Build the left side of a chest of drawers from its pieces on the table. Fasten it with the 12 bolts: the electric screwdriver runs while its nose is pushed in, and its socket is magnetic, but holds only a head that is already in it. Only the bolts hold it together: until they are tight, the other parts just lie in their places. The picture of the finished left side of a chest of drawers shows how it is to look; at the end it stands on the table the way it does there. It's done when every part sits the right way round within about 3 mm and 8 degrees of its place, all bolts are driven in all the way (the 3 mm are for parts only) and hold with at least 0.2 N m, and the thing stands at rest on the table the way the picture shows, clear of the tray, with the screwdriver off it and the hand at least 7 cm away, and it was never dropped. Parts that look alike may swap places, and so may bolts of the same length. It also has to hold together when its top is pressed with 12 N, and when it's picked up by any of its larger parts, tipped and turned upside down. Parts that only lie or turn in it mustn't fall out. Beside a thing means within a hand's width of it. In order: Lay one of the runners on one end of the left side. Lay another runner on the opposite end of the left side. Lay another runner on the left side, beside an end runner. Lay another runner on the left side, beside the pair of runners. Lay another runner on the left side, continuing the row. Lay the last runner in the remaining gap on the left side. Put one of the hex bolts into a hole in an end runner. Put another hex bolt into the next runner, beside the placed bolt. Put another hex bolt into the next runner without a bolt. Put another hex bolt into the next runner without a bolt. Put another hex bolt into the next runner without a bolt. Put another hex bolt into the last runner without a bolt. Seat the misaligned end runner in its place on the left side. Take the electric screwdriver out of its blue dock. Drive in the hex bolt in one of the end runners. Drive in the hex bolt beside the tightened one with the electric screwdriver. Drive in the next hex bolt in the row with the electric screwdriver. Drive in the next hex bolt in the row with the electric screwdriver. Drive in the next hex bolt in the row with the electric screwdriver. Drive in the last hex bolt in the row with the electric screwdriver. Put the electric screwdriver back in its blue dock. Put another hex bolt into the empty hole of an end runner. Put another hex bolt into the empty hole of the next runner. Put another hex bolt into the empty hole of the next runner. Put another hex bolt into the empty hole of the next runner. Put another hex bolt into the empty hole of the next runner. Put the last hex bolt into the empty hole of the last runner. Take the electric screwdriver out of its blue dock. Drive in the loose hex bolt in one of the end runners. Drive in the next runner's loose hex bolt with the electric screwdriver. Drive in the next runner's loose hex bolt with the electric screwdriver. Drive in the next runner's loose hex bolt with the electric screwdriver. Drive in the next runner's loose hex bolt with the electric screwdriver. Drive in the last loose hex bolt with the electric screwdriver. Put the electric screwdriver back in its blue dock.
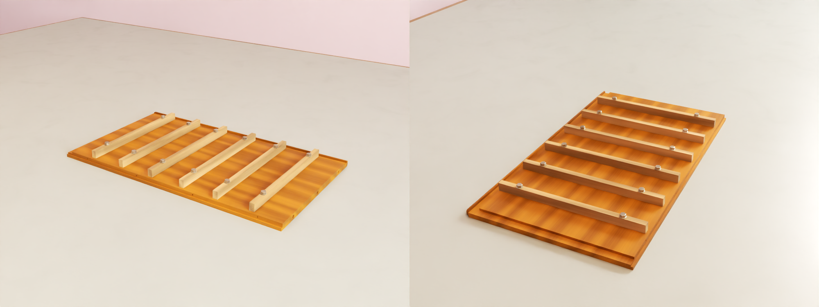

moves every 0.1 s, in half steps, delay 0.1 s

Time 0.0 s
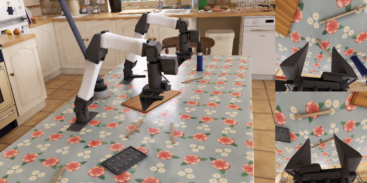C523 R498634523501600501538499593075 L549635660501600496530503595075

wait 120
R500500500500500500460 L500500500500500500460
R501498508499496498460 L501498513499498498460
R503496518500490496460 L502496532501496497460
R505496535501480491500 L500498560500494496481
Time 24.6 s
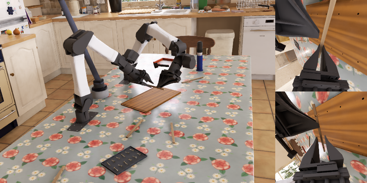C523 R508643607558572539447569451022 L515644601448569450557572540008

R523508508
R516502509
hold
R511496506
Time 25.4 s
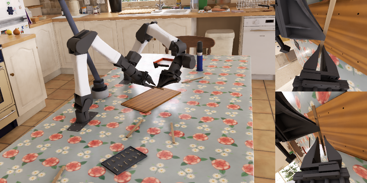C523 R510645608558571539447570451015 L515644601448569450557572540008

R508498503502500499495
R508498503502500499496
hold
R507496502502500499497
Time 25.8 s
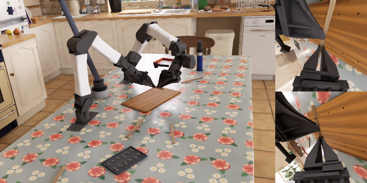C523 R510645608558572539447569451007 L515644601448569450557572540008

hold
hold
R508496503
hold
R508496503501500497504
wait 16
L495502493497500503516
hold
L495502493
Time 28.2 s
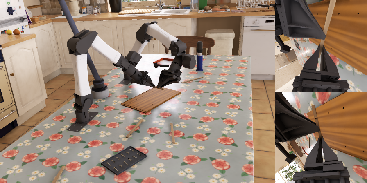C523 R511645608558572539447569451005 L515644600448569450557572539023

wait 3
R507496502502500499500 L496502495
R506500498503504503500 L502498499
R502504493503510507500 L509492505
R501502487507520512500 L517478517496502495500
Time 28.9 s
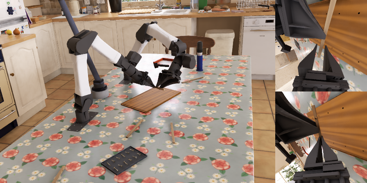C523 R510646607557572539445569453005 L515644601447569450557572539024

R503498480511526517500 L532466532495502487509
R505496474513532521500 L542476559496504478500
R502494471513534523500 L547488580499506470500
R501494474513536521500 L546500600503508464500
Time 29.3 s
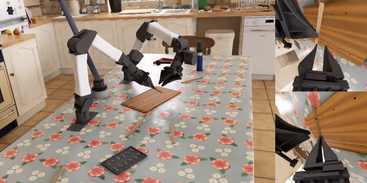C523 R510645603555576534430564469005 L521642609453573451565566537024

R498494473513536521500 L544508612508512460500
R496492474513538521500 L542512619512514461500
R495490472514538520500 L538514623515514462500
R494490474514538520500 L531514628518514465500
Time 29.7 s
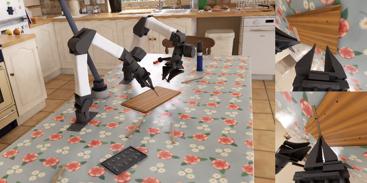C523 R509645599551581529417555492005 L529645630470586459581546536033

R493488472513538521500 L525512630518514465500
R492484475513540521500 L522510631522516468500
R491484478512540519500 L516508633522516470500
R487486477512540519500 L510510629526518473500
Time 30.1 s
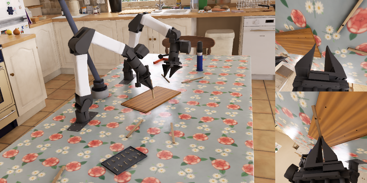C523 R507642594547585524412544517005 L533647654485595474592523533033

R484486476512540519500 L502510630526518475500
R482484477512540519500 L493508623526518479500
R483480479512540519500 L485504614526516483500
R482478481511540517500 L484502590523512487500
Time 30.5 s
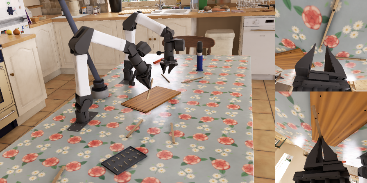C523 R503640590542589519415532542005 L532649676497600492597505526033

R482476481511542517500 L487502565518508491500
R480476482509542518500 L492502540510506494500
R482476481509542518500 L494500522
R483482483508542516500
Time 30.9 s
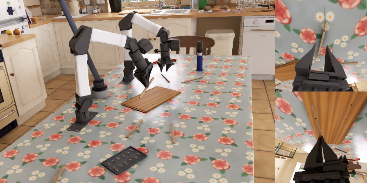C523 R499636586537592515426519564005 L530650684501600499598499522033

R481492484508542516500
R477506485507542517500
R477518485505542519500
R480522487507542517500
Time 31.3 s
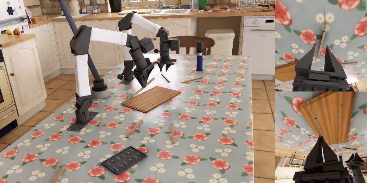C523 R495636584531594511443509582005 L530650684501600499598499522033

R482522488507544517500
R480524488505544517500
R479526489504542520500
R479526491503542518500
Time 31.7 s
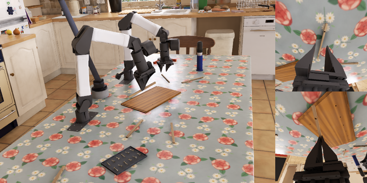C523 R493639582526596508467501594005 L530650684501600499598499522033

R479524491503544518500
R479522491503544518500
R481522490502544516500
R482522492502544516500
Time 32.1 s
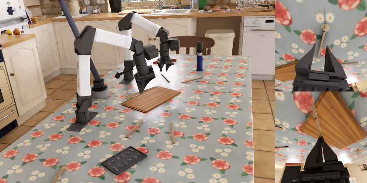C523 R491642581519598505494496600005 L530650684501600499598499522033

R484522491502542516500
R484522491500544517500
R484520491500544517500
R484520493500544517500
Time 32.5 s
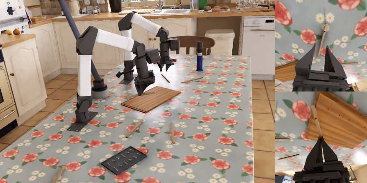C523 R489645579513599502521495598005 L530650685501600499598499522033

R486520493500544515500
R488520492500544515500
R488520492500544515500
R488520492498544516500
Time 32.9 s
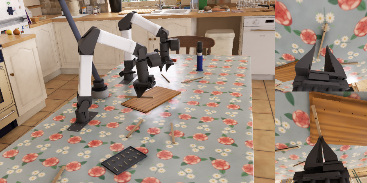C523 R489647578507600501547496588005 L530650685501600499598499522033

R487520494498542516500
R491524499499534513500
R493528505499526509500
R494530511498516507500
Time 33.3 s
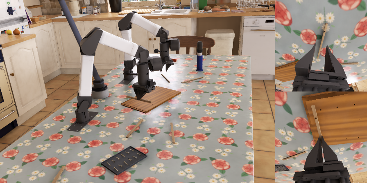C523 R488651578501600500566500576005 L530650685501600499598499522033

R494530513
R496526512
R494524511
R494520511501500502500
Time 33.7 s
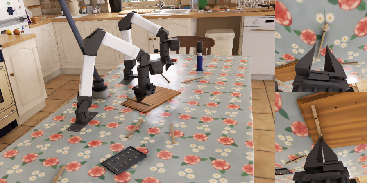C523 R488654579500600499569501573005 L530650685501600499598499522033

R493516509
R495514509
R494514507
hold
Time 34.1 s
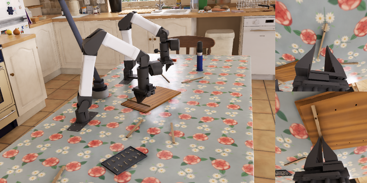C523 R488656580500600499569500573005 L530650685501600499598499522033

R493510505
hold
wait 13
L502500506502500499495
R494510507 L502512499
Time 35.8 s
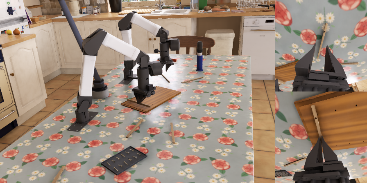C523 R488656580500600499569500573005 L530650685501600499598499522031

R494512507 L505526491503500501495
R492514507 L505538485503498503496
R493516509 L505546481
R493514509 L503544481
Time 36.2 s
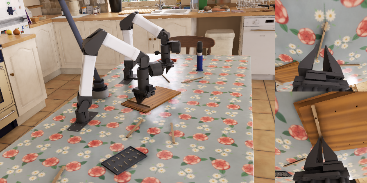C523 R487657581500600499569501573005 L531655682500600500597500523024

R494514507 L502538484
L502528488
R495512504 L500520496
hold
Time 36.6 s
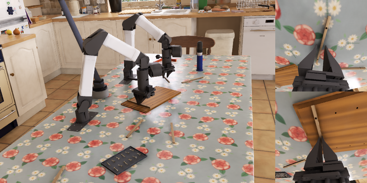C523 R487658581500600499568501573005 L532659680500600500597500523024

hold
hold
L496508501503500501495
hold
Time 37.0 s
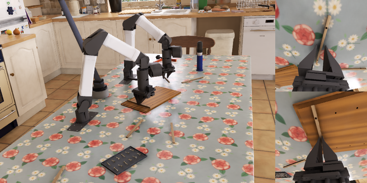C523 R487658581500600499568501573005 L532660680500600500597500523019

L496506501503500501495
hold
L498506501503500501495
hold
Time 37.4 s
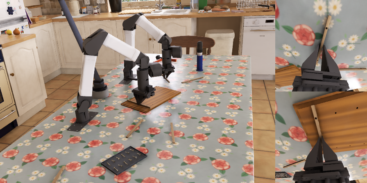C523 R487658581500600499568501573005 L532660680500600500597500523009

L498506501503500501497
L498504501
L498504501502500499497
hold
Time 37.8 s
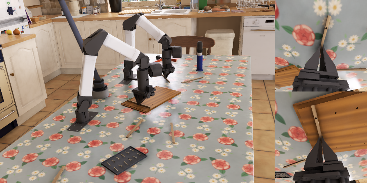C523 R487658581500600499568501573005 L532660680500600500597500523004

hold
R495510504 L497504499503500501504
hold
L498504501
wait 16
R499502503501500502500
R504488499503500497500
R507478495
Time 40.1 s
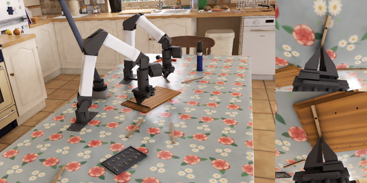C523 R487658581500600499568501573005 L532660680500600500597500523004

R509470494503498497500
R510466492
R512466491
R507478495503500497500
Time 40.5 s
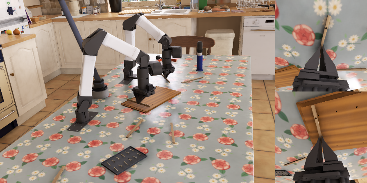C523 R487655580499600500568501574005 L532660680500600500597500523004

R500498500503500501500
R498508505
R496512506
R495516504
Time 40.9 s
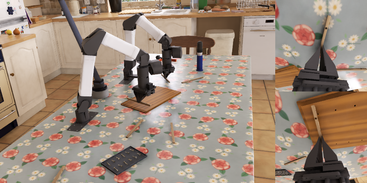C523 R488654580500600500568500574005 L532660680500600500597500523004

R493516505500502504500
R494514507
R494514507
R497512508
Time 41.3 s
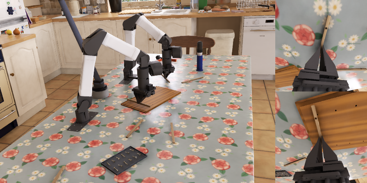C523 R488656580499600500568500573005 L532660680500600500597500523004

R496510506
hold
R495508504
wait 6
R494510507
R494512507
R494514507
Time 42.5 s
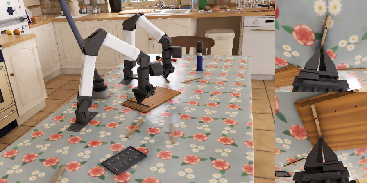C523 R488656581499600500568500573005 L532660680500600500597500523004

R494514507
R494514507
R494512507
R493512505
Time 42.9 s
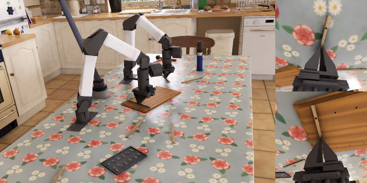C523 R487658581499600500568500573005 L532660680500600500597500523004

hold
R493510505
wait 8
R493508505501500502514
R493508505501500502510
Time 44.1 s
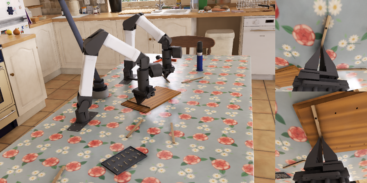C523 R487658581499600500568500573005 L532660680500600500597500523004

hold
hold
hold
R495496504501498502500
R500480504501496497500
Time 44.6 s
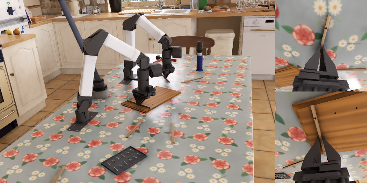C523 R487658581500600500568500573015 L532660680500600500597500523004

R501474504503496497500
R507470506
hold
hold
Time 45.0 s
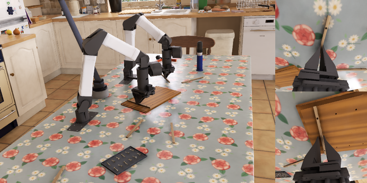C523 R487656581499600500568500574015 L532660680500600500597500523004

hold
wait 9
R504484505
R506478500500502496500 L502492499499500498500
R508468493500506496500 L505474496499500496500
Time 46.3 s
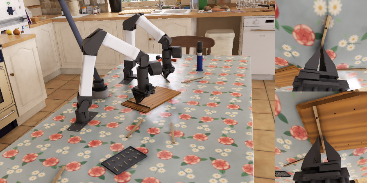C523 R487655581499600501568500574015 L532660680500600500597500523004

R510460483499514496500 L508456488497498497500
R514456471499522496519 L512444480496494495500
R517468455499532496500 L514450460497488497500
R514484443499540496500 L511462442499480498500
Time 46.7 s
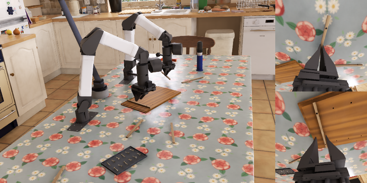C523 R488650577500600500576500565034 L533653677501600499596499527004

R513494435499544496500 L510476421500474500500
R506500429497546499500 L506486405501468502500
R503500430498544501500 L500492397501466502500
R501502433498544501500 L496494392503464501500
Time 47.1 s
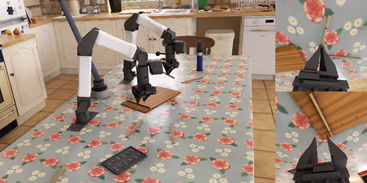C523 R491649565501600500591499542034 L535649661501600499590500544004

R500500434498546501500 L490498388503464501500
R498500434497546499500 L485502386501466502500
R497498432497546499500 L475506387501466502500
R493498434497544499500 L471508393503468501500
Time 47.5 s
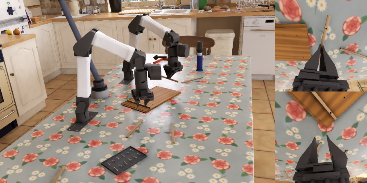C523 R491649552501600500599499515034 L533649641500600499577501564004

R490500431499546498500 L472512406502474499500
R488500432500544500500 L476518423499480498500
R486500432498546501500 L478526450500488500500
R483500436497546499500 L481530473501494504500
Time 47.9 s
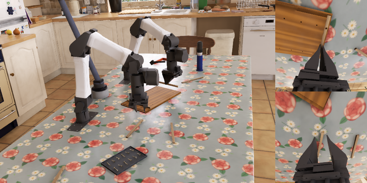C523 R490649539501600500599499486034 L528652627499600499567501574004

R477500440497544499500 L485528484
R476500445500540500500 L489524489501500502500
R480500454500534500500 L490522491
R482498466500526500500 L489522494
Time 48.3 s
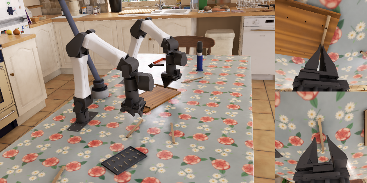C523 R486650529500600500592500461034 L527654625499600499567501574004

R488498481499516498500 L490520495
R491498488499510498500 L492518497
hold
hold
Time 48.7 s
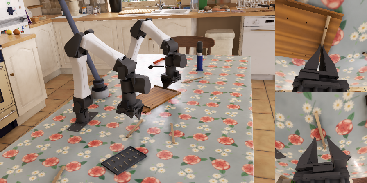C523 R484650526500600500589499455034 L526656624499600500567501574004

hold
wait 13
R497500497500502500495 L494512496
R494510490500500500500 L494514496
R489522478503498501495 L492514497
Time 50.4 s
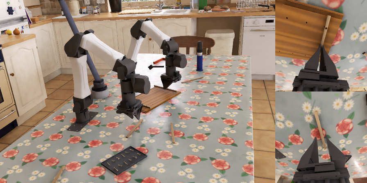C523 R484650525501600499589499455029 L526656624499600500567501574004

R482538464503496503500 L492516497
R474548456503496503500 L491518495
R471550460 L492518497
R474546467503498501500 L492516497
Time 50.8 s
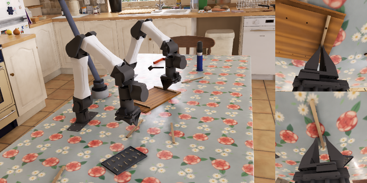C523 R481656518500600500590500457024 L526658624499600499567501574004

R481536479 L493516498
R487526490
hold
hold
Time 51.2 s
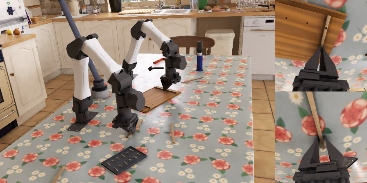C523 R479660515500600500590500457024 L526658624499600499567501574004

R494510500503500503495
hold
R496510500503500501495
hold
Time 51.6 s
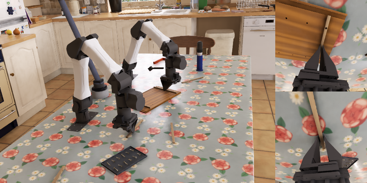C523 R479660515500600500590500457014 L526658624499600499567501574004

R496512500501500502495
hold
R496512500501500504497
hold
